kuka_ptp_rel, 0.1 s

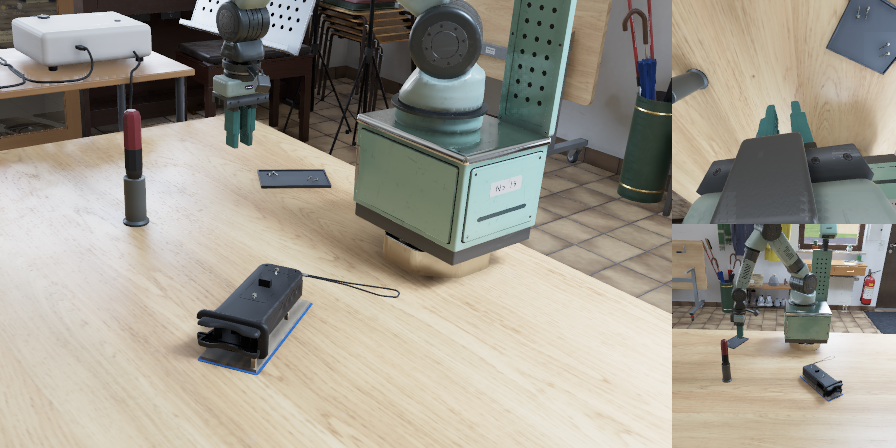R joints 49 35 -14 128 24 18 5, 185 -359 900, 1 -3 -100, -100 -4 0, 21. Camera 1019 914 1405, -59 -70 -40, -78 63 6

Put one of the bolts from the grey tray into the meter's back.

PTP_REL {A1 5.09, A2 0.14, A3 1.82, A4 0.85, A5 -0.89, A6 -2.30, A7 -4.33}
